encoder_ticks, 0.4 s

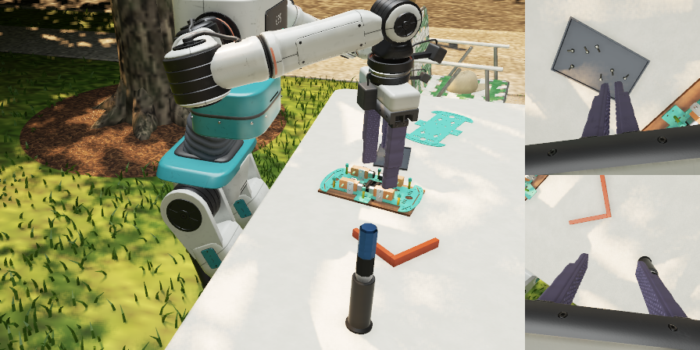R joints 109 71 -95 100 -78 99 2, 428 -380 254, 0 8 -100, 48 -88 -7, 76. L joints 57 39 -67 106 -114 98 94, 429 171 55, 0 1 -100, 55 -84 -1, 9. Torso joints 346. Base. Camera 451 -1186 658, -25 85 -47, 96 27 -1
3293,2857,964,3188,1165,3177,2071,76,2699,2488,1289,3257,753,3165,3112,9,346,0,0,2048

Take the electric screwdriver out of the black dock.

3289,2909,971,3101,1102,3221,2048,76,2700,2488,1288,3257,753,3165,3113,9,346,0,0,2048
